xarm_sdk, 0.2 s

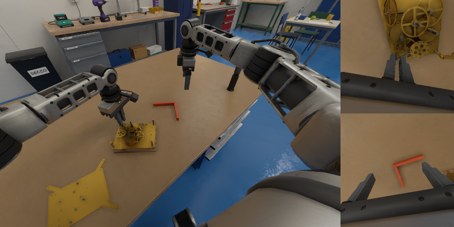R 577 -329 175, 0 0 -100, -90 43 0, 105. L 538 3 86, 1 1 -100, -70 72 0, 10. Base. Head -25 45. Camera 114 -34 495, 64 -30 -71, -42 -91 0
right.set_servo_cartesian([577.2, -329.3, 174.8, -179.8, 0.2, -115.6])
right.set_gripper_position(815)
left.set_servo_cartesian([538.4, 3.2, 85.9, -179.9, 0.9, -135.8])
left.set_gripper_position(76)
base.move(0.0, 0.0, 0.0)
head.move(-24.7, 45.0)

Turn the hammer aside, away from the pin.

left.set_servo_cartesian([539.8, 1.5, 82.9, -179.8, 0.9, -135.8])
left.set_gripper_position(77)
base.move(-0.3, 0.0, 0.0)
head.move(-24.6, 45.0)
